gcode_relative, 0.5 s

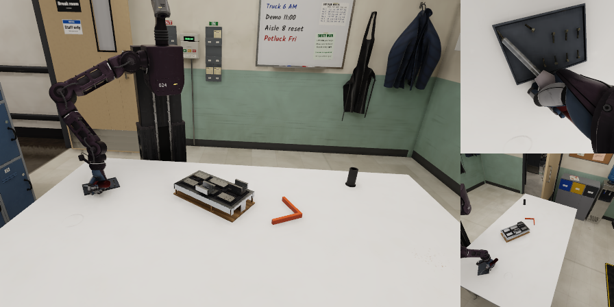R 303 -418 15, 53 -60 -60, -24 57 -78, 0, tips 31 55 85, 16 28 62, 5 27 62, -7 23 59, -18 23 58. Base. Camera 1461 -366 671, -81 43 -41, 46 89 2

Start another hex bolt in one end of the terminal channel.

G91 G1 X0.3 Y-9.9 Z1.3 A0.0 B-0.1 C-5.2 S0.0
M100 (middle) -1.5 0.0 0.0
